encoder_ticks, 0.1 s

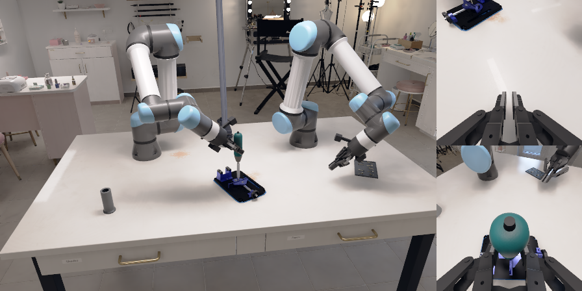R joints 13 10 113 110 43 -107, 437 -12 185, -31 67 -67, 90 43 0, 35. L joints -31 11 119 96 70 29, 457 407 84, -28 -56 -78, -91 42 2, 10. Camera 1625 -210 785, -89 9 -44, 12 99 -3
2201,2160,3337,3303,2541,827,35,1697,2172,3405,3136,2846,2373,10

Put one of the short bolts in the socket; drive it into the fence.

2201,2162,3339,3307,2541,828,25,1650,2130,3446,3219,2916,2366,10
